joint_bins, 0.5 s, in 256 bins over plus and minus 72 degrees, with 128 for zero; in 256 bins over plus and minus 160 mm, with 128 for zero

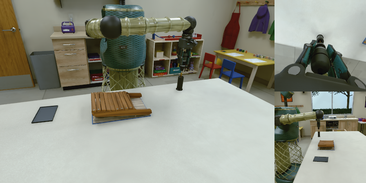R joints 96 -14 93 98 96 91 -77, 408 399 209, 0 0 -100, 18 -98 0, 35. Torso joints 584. Base. Camera 1463 4 517, -89 8 -45, 8 100 2

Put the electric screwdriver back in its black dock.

125 128 122 129 124 124 128 58 128 128 128 128
